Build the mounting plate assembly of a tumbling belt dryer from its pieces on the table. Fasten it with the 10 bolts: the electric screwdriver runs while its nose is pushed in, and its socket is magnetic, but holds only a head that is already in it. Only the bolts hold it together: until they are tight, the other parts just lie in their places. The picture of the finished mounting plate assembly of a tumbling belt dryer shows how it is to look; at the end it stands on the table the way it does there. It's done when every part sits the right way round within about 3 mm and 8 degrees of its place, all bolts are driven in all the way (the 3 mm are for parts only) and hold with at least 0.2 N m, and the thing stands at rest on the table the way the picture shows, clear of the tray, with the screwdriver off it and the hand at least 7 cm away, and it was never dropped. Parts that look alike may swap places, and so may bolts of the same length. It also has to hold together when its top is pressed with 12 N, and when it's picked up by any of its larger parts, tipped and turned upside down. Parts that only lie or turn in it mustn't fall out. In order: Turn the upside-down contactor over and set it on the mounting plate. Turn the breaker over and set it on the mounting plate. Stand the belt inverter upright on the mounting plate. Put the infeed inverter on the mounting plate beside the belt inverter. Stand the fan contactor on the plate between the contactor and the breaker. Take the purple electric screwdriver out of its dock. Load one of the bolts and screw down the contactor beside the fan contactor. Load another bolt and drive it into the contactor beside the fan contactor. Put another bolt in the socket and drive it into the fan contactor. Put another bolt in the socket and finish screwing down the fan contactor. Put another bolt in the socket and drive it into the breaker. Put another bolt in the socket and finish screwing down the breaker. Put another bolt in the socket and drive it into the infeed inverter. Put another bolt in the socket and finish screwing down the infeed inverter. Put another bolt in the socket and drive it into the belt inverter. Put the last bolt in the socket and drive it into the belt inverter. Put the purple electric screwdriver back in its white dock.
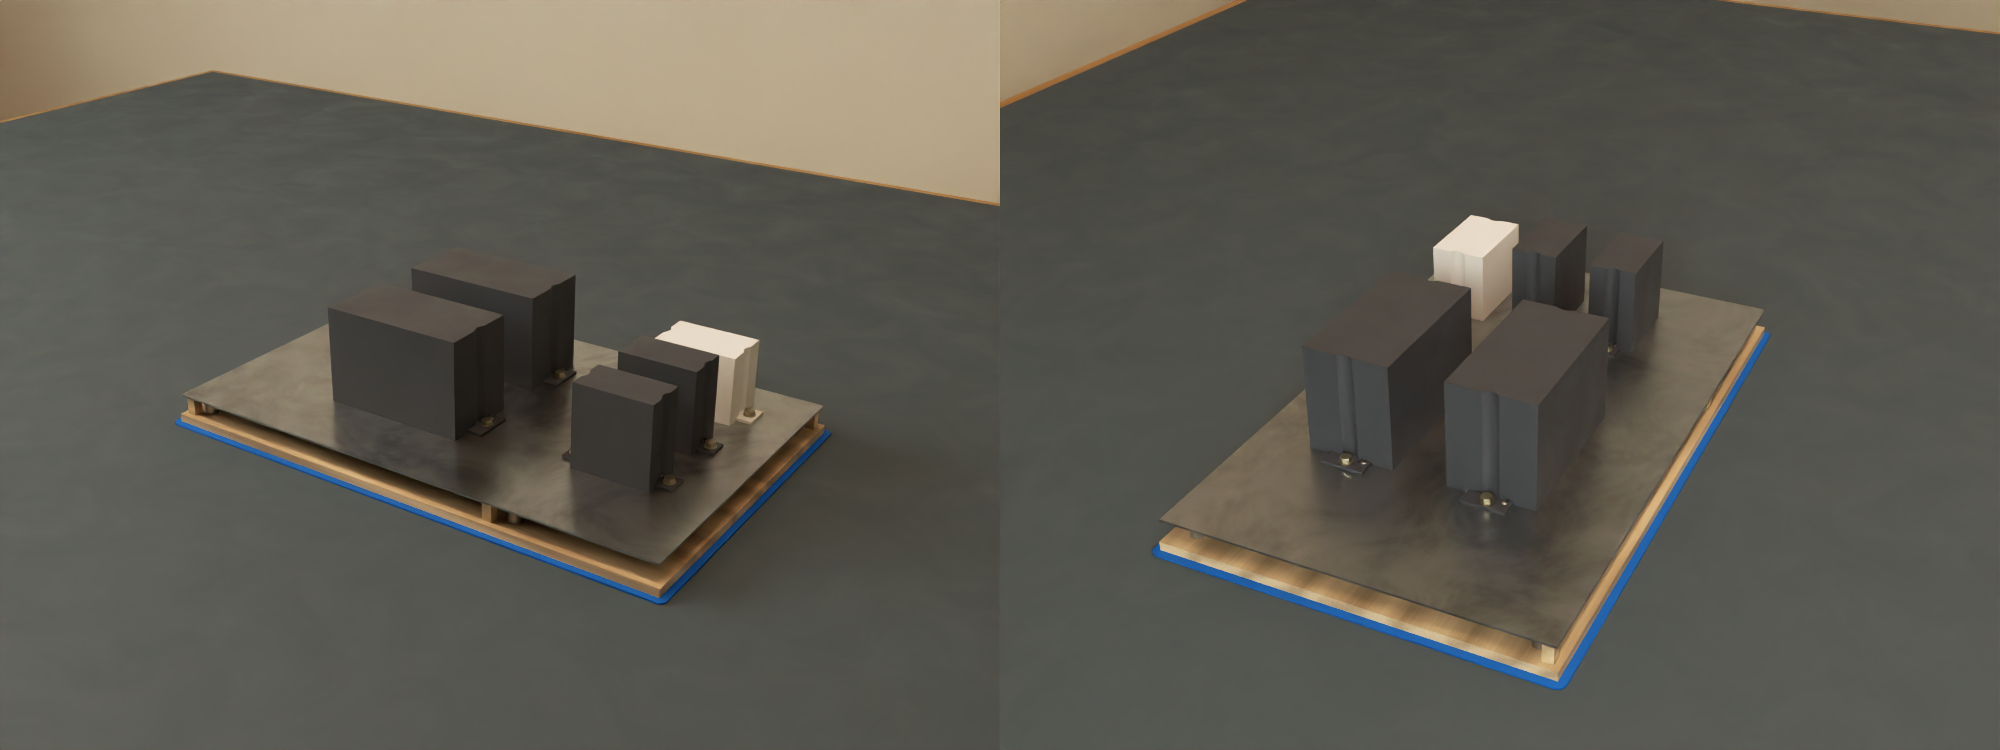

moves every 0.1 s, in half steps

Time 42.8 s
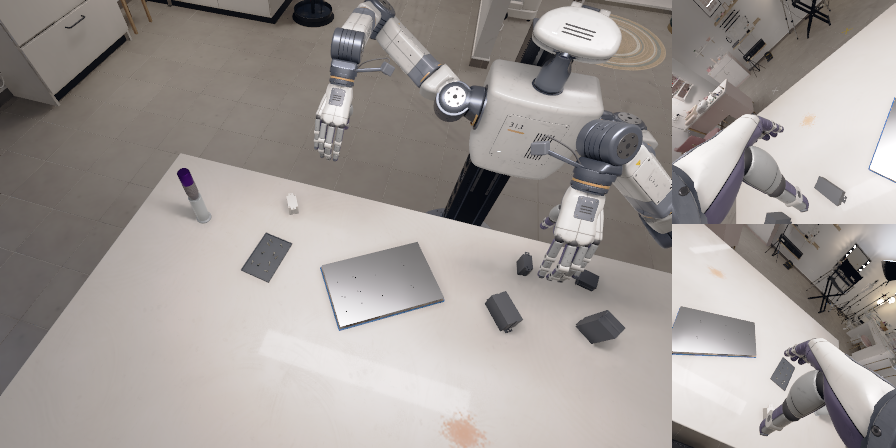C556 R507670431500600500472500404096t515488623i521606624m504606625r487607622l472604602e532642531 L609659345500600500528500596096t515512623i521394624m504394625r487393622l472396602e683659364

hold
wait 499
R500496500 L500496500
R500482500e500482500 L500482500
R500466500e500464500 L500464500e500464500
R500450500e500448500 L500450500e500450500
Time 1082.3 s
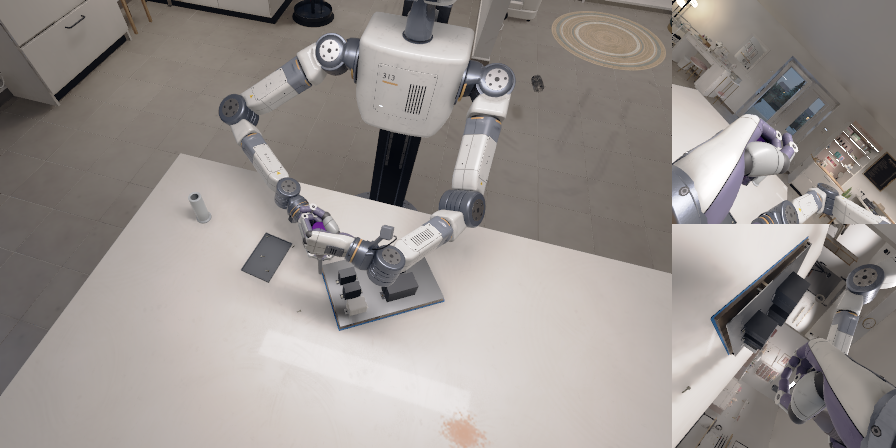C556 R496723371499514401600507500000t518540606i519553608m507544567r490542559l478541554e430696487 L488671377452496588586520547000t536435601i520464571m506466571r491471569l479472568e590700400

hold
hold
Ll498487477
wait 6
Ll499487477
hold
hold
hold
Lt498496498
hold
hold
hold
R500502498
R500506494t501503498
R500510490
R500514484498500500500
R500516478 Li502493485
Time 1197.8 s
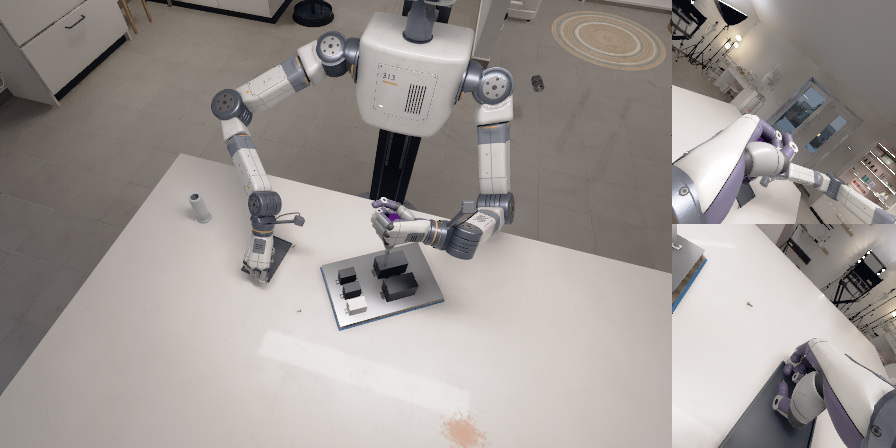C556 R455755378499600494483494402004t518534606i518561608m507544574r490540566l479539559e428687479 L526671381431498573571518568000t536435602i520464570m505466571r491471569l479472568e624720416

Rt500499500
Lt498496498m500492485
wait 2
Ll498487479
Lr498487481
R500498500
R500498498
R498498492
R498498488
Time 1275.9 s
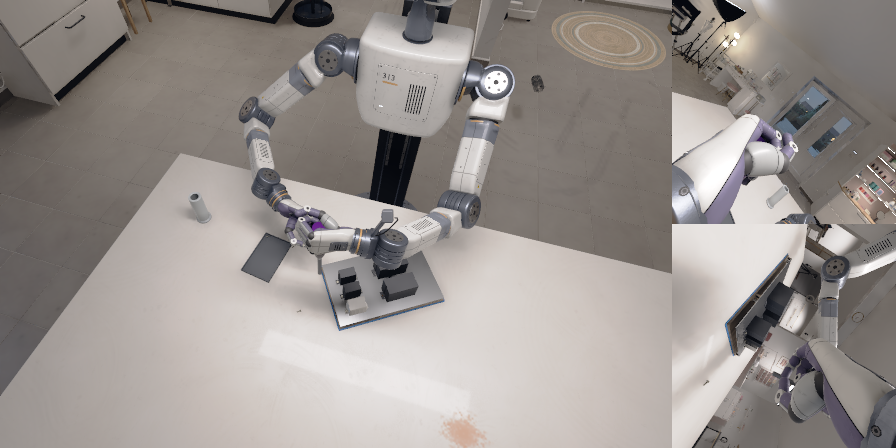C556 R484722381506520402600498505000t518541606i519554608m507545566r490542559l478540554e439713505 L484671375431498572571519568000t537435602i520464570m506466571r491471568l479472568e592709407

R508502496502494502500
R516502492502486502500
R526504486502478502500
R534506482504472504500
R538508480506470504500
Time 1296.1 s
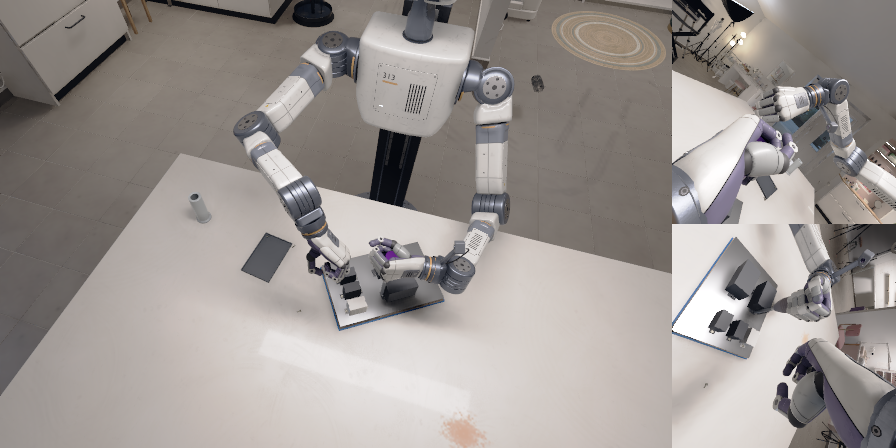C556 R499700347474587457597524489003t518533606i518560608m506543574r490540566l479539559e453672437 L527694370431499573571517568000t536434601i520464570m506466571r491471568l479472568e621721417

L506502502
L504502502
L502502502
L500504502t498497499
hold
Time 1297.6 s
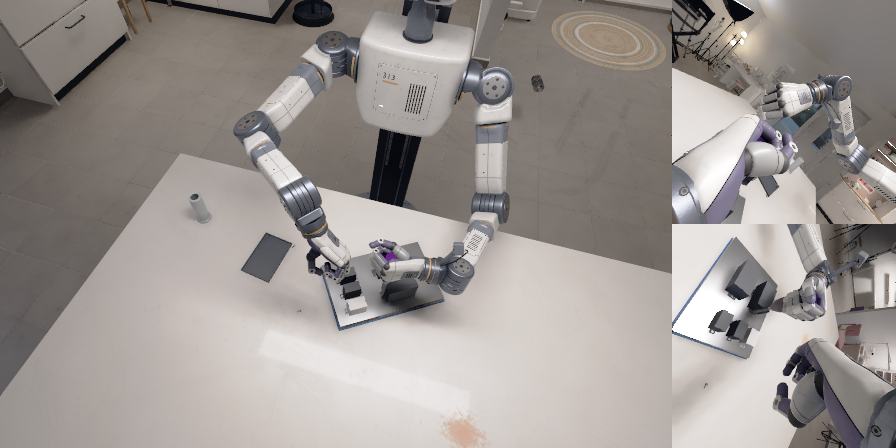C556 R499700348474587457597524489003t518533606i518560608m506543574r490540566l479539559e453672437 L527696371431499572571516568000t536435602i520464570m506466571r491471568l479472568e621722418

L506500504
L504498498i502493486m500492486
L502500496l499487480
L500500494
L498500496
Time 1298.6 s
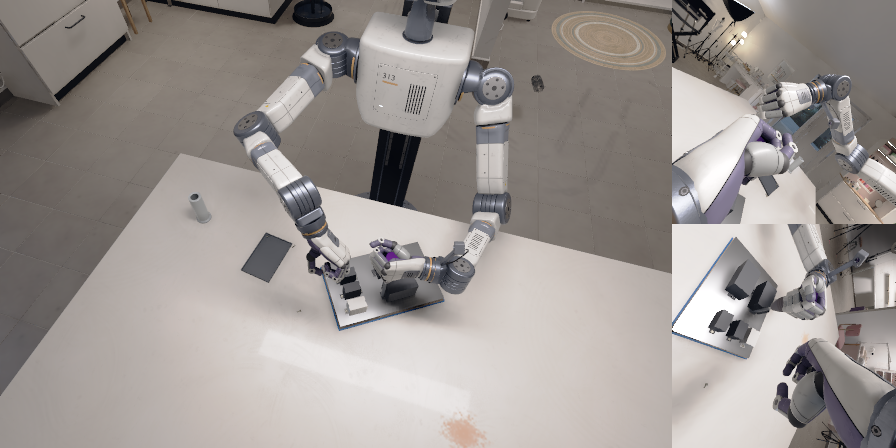C556 R499700348474587457597524489003t518533606i518560608m506543574r490540566l479539559e453672437 L527696371431499572571516568000t536435602i520464570m505466570r491471568l479472567e622722418

L502500498
Lr499487482
L498500498
L498500498
hold
Li501493486
hold
hold
Ll498487480
hold
hold
hold
hold
Lt499497498
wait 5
L500500498
Li502493486
L498500498
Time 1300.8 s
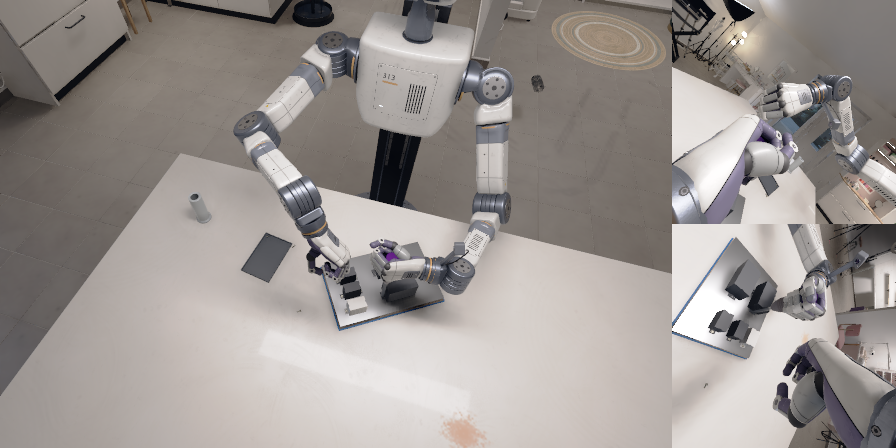C556 R499699348474587457597524489003t518533606i518560608m506543574r490540566l479539559e453672437 L527696371431499572571516568000t537435601i520464570m505466570r491471568l479472567e622722418

L498500496
L500500496
L504502496
L506502500t498496499
L506502502
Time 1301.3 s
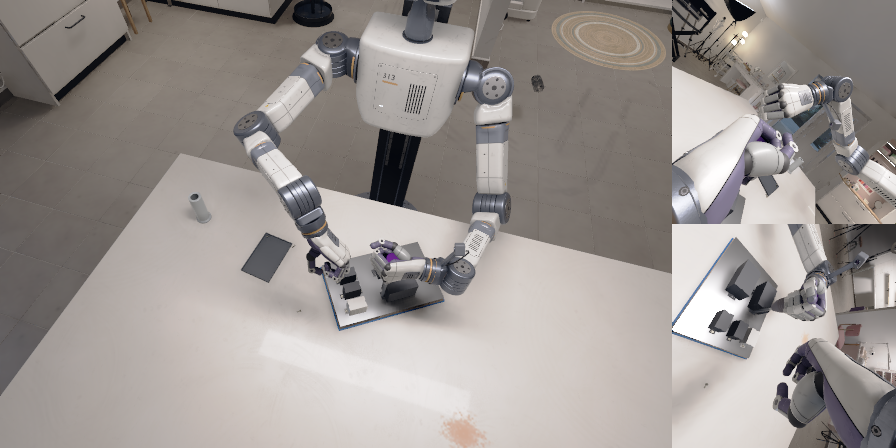C556 R499699348474587457597524489003t518533606i518560608m506543574r490540566l479539559e453672437 L527696370431498572571516568000t537435601i520464570m506466570r491471568l479472567e622722418

L504502504i501493486
L500502504t497496498
L498502502
L496502500
L496500498
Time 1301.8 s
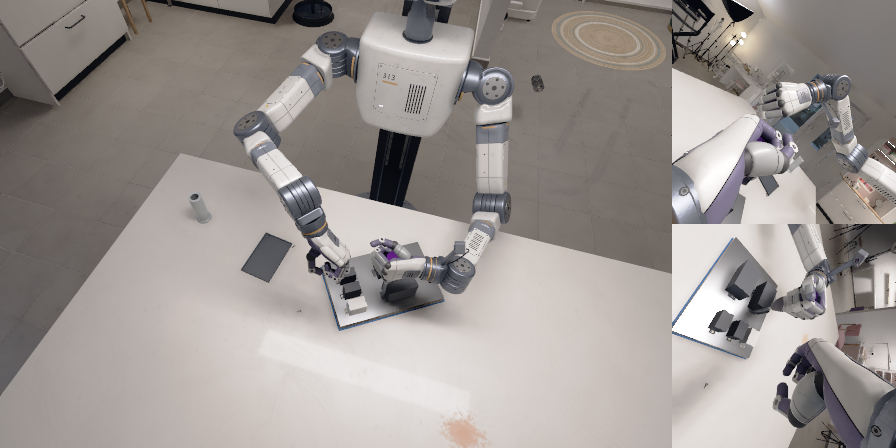C556 R499699348474587457597524489003t518533606i518560608m506543574r490540566l479539559e453672437 L527696371431499573571517568000t536435602i520464570m505466570r491471568l479472567e622722418

L496500496
L498500494t497496497
L500500494
L504500496
Lm500492487
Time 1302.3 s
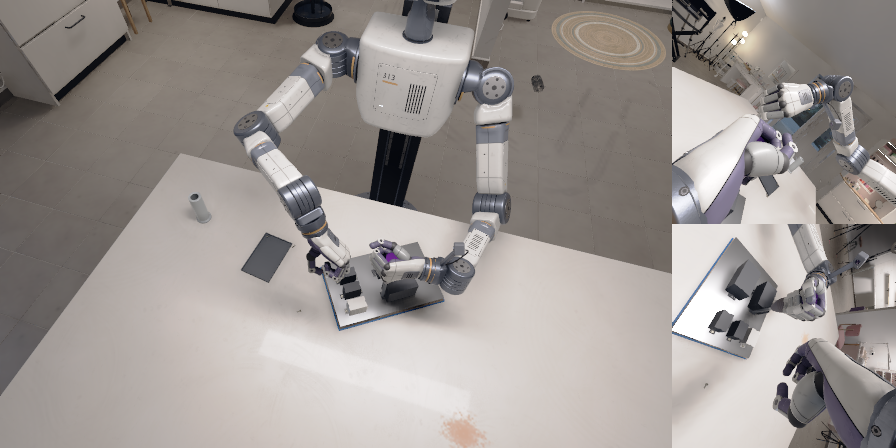C556 R499699348474587457597524489003t518533606i518560608m506543574r490540566l479539559e453672437 L527696370431499572571515568000t536434601i520464570m505466570r491471568l479472567e622722418

L504502500
Ll499487479
L502502502
L500502502
hold
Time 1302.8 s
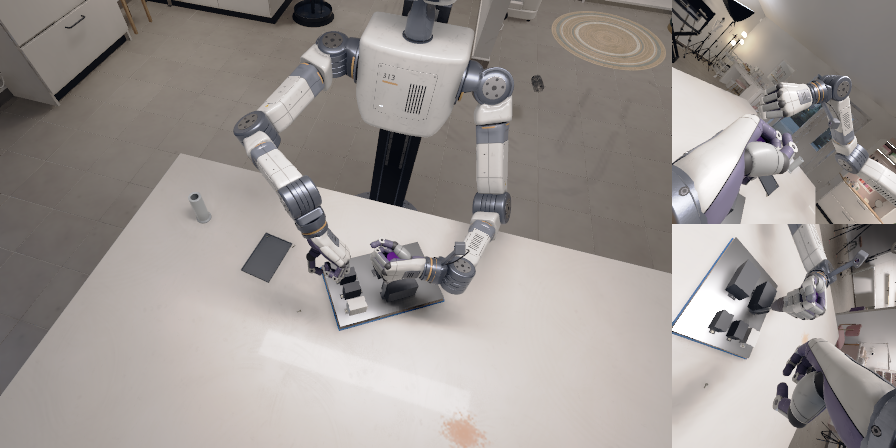C556 R499699348474587457597524489003t518533606i518560608m506543574r490540566l479539559e453672437 L528696371431499572571516568000t536434601i520464570m505466570r491471568l479472567e622722418

L498502500
hold
L496502498l498488479
L498500496t498497499
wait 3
L502502500
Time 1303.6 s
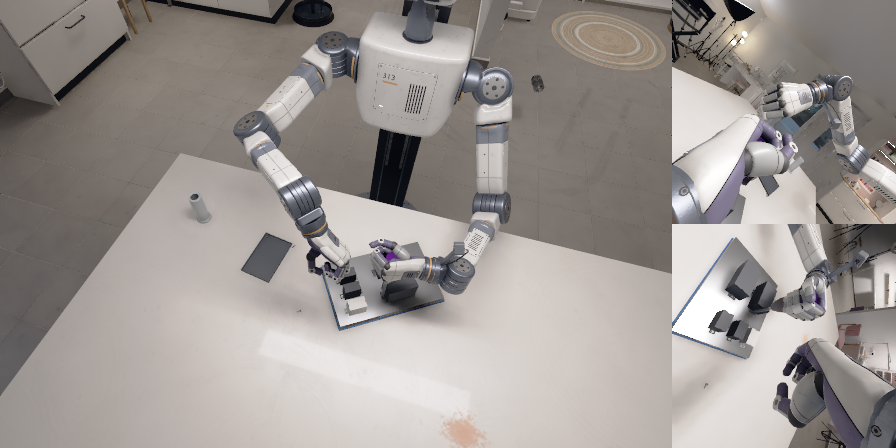C556 R499699348474587457597524489003t518533606i518560608m506543574r490540566l479539559e453672437 L527696371431499572571516568000t536435602i520464570m505466570r491471568l479472567e622722418

Lr498487482
hold
hold
hold
Ll499487479
hold
hold
hold
hold
Lt498496498
hold
hold
hold
hold
Lt498496497
hold
Li502493486
hold
Lt498497498r499487482l498488479
hold
hold
hold
hold
Lt498497499
hold
Li501493486
hold
Ll499487479
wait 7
L500502498
L500504498
hold
L500506498l498488479
hold
L500506498
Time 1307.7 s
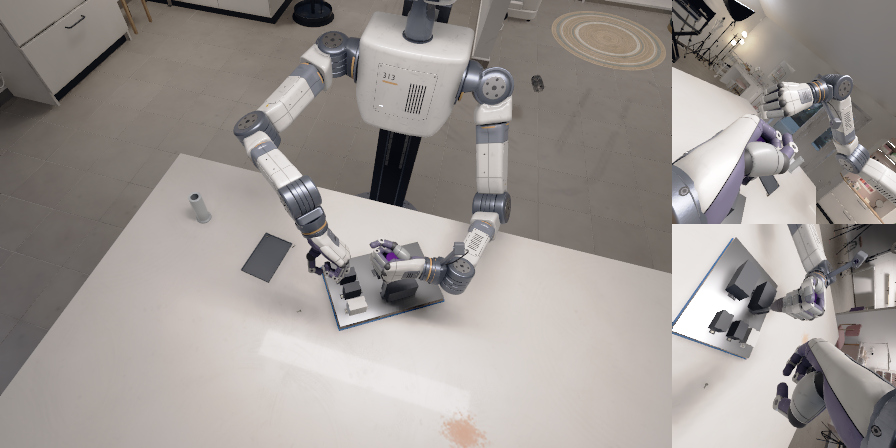C556 R499699348474586457597524489003t518533606i518560608m506543574r490540566l479539559e453672437 L527697371431499572571516568000t536435602i520464570m505466570r491471568l479472567e622722418

hold
L500506498
hold
L500506498
hold
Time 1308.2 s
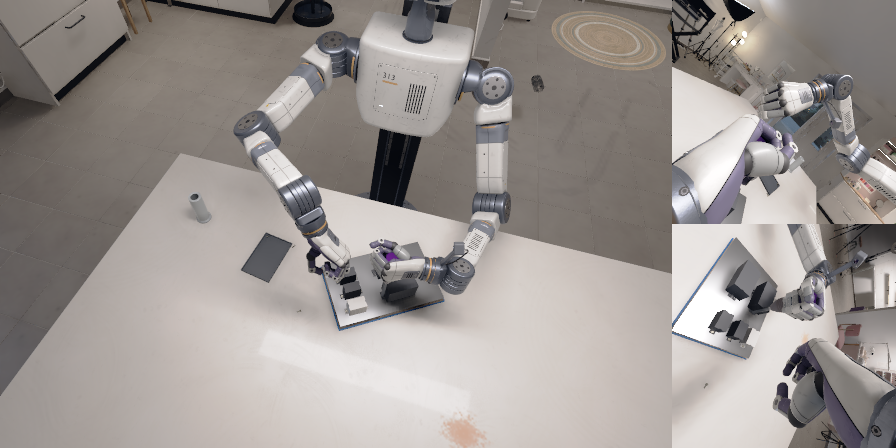C556 R499699348474586457597524489003t518533606i518560608m506543574r490540566l479539559e453672437 L527697371431499572571516568000t536435602i520464570m505466570r491471568l479472567e622722418

L500506498
Ll499487479
Lt498496498
L500506498
hold
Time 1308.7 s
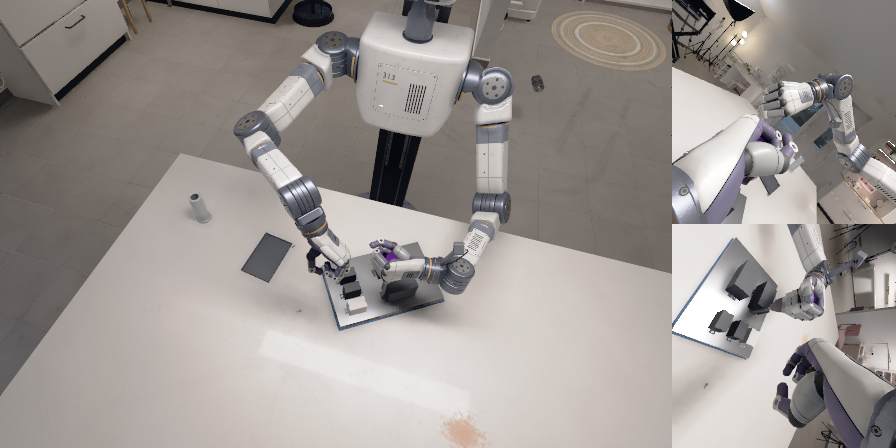C556 R499699348474586457597524489003t518533606i518560608m506543574r490540566l479539559e453672437 L527697371431500572571516568000t536435602i520464570m506466570r491471568l479472567e622722418

hold
hold
hold
L500508498
hold
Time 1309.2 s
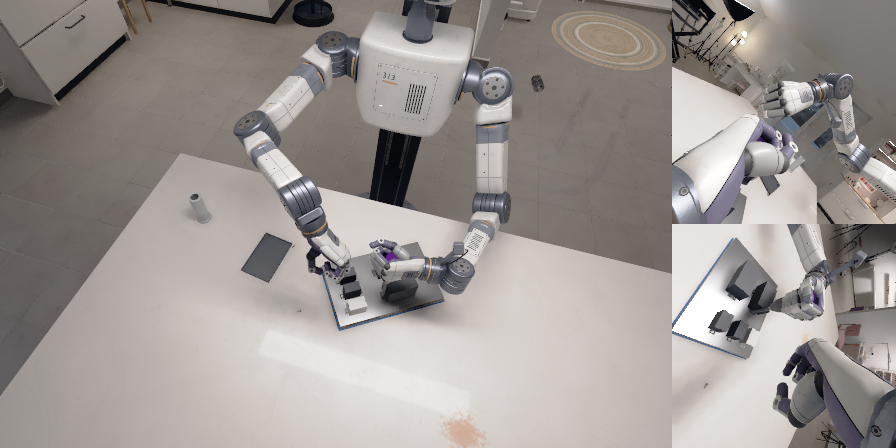C556 R499699348474586457597524489003t518533606i518560608m506543574r490540566l479539559e453672437 L527697371431500572571516568000t536435602i520464570m506466570r491471568l479472567e622722418

L500506498l498488479
hold
Lr498487482
L502506496
hold
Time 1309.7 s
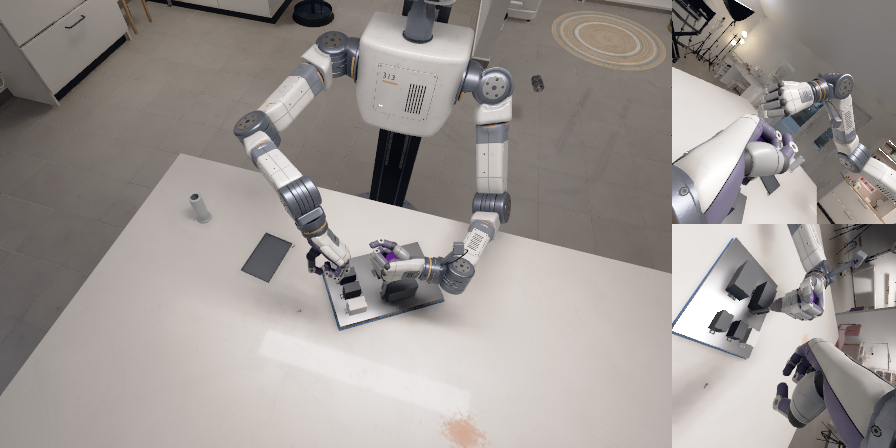C556 R499699348474586457597524489003t518533606i518560608m506543574r490540566l479539559e453672437 L527697371431500572571516568000t536435602i520464570m506466570r491471568l479472567e622722418

hold
hold
hold
hold
hold
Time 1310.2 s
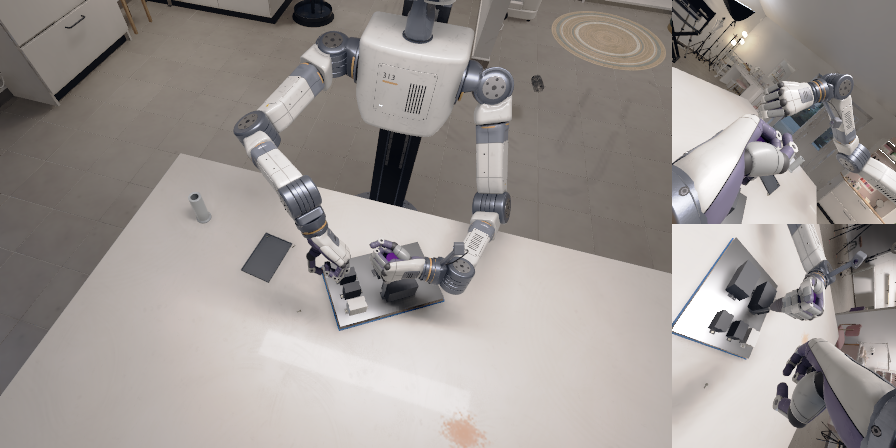C556 R499699348474586457597524489003t518533606i518560608m506543574r490540566l479539559e453672437 L527697371431499572571516568000t536435602i520464570m506466570r491471568l479472567e622722418

Le442528527
hold
hold
Ll499487479
hold
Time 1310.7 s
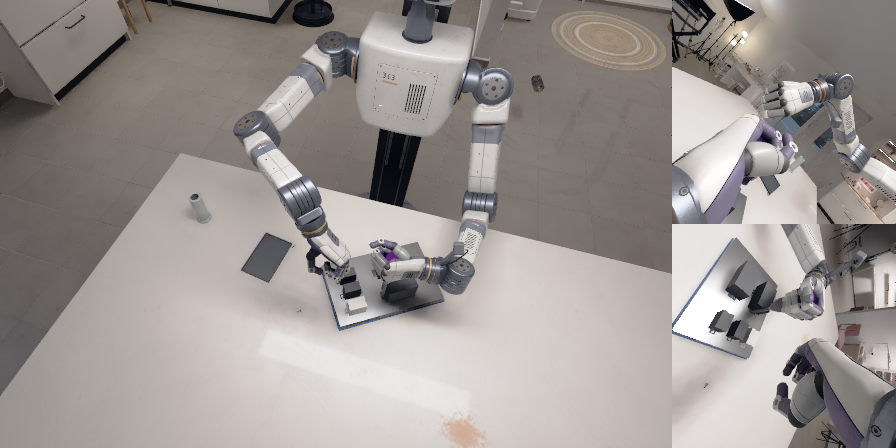C556 R499699348474586457597524489003t518533606i518560608m506543574r490540566l479539559e453672437 L527697371431500572571516568000t536435602i520464570m505466570r491471568l479472567e615726422

L500508498
hold
hold
L500506496
hold
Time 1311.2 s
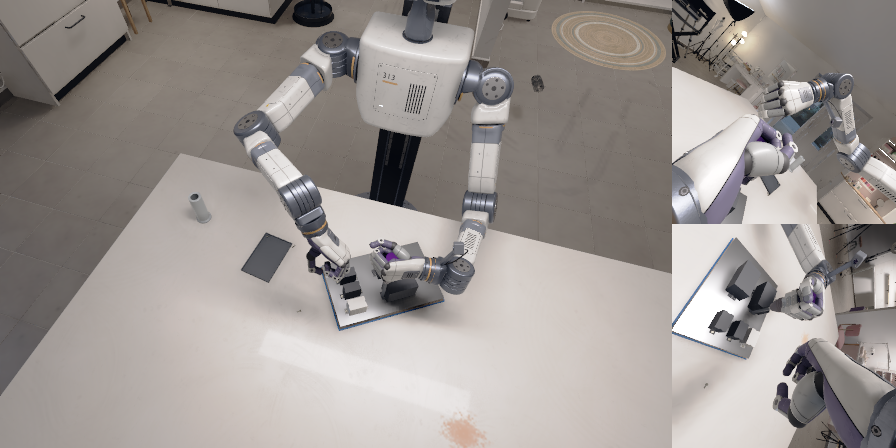C556 R499699348474586457597524489003t518533606i518560608m506543574r490540566l479539559e453672437 L527697371431500572571516568000t536435602i520464570m505466570r491471568l479472567e615726422

hold
hold
Ll498488479
hold
hold
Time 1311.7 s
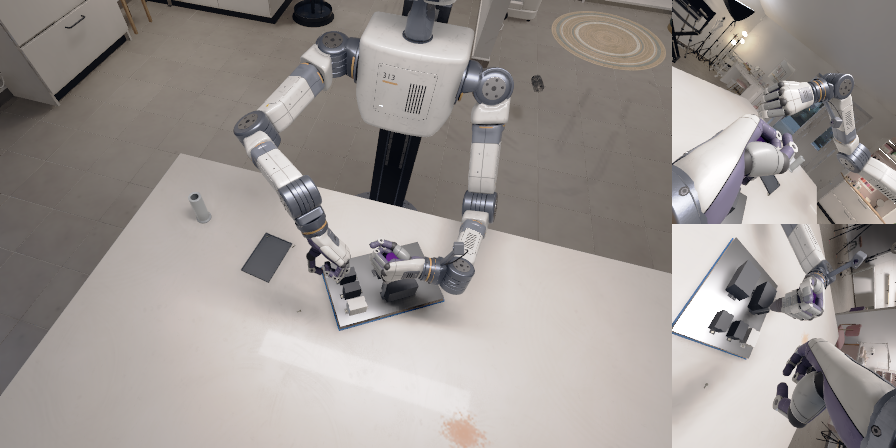C556 R499699348474586457597524489003t518533606i518560608m506543574r490540566l479539559e453672437 L527697371431500572571516568000t536435602i520464570m505466570r491471568l479472567e615726421

Le488504506
hold
hold
Lr499487482
hold
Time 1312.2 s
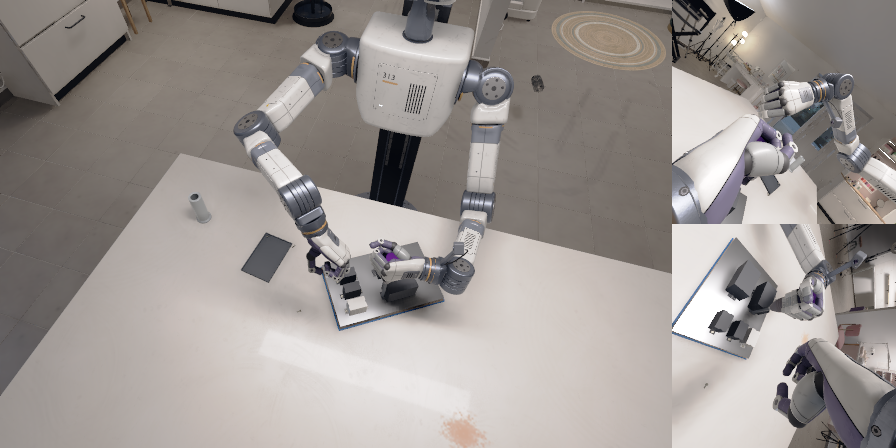C556 R499699348474586457597524489003t518533606i518560608m506543574r490540566l479539559e453672437 L527697371431500572571516568000t536435602i520464570m506466570r491471568l479472567e614726422

hold
hold
hold
hold
hold
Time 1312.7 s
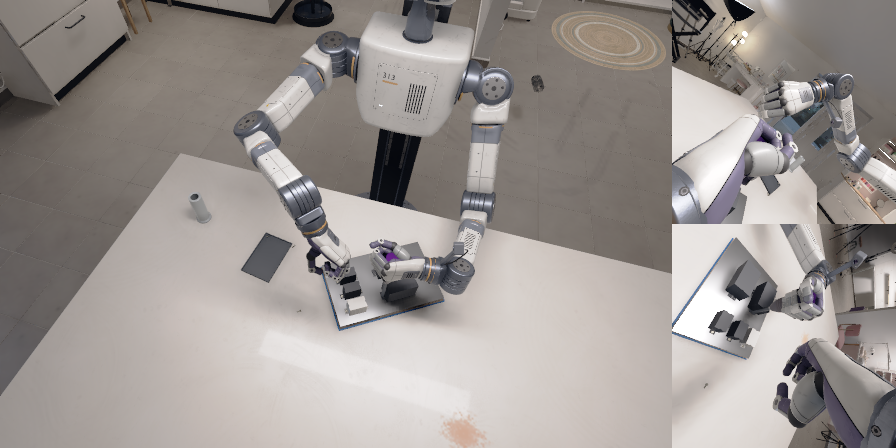C556 R499699348474586457597524489003t518533606i518560608m506543574r490540566l479539559e453672437 L527697371431500572571516568000t536435602i520464570m506466570r491471568l479472567e614726422

Ll499487479
hold
hold
hold
Le486506506
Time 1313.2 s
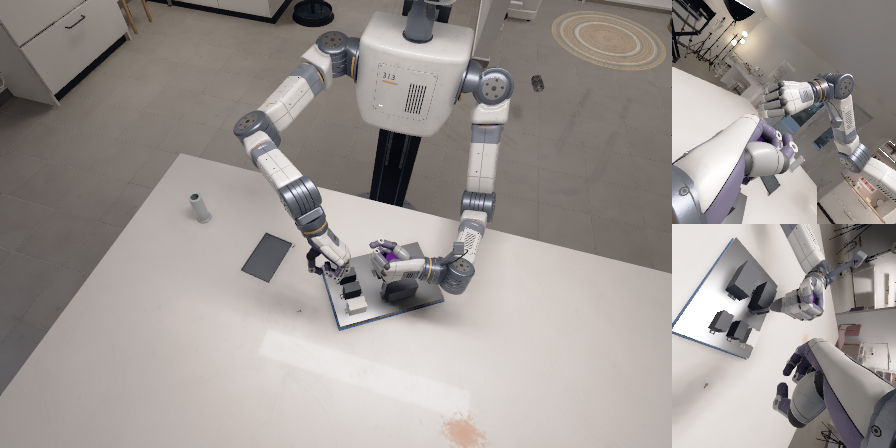C556 R499699348474586457597524489003t518533606i518560608m506543574r490540566l479539559e453672437 L527697371431500572571516568000t536435602i520464570m506466570r491471568l479472567e614726422

Lt497497499
L500504498
L500500498l498488479
L502496498
L500494496i502493487
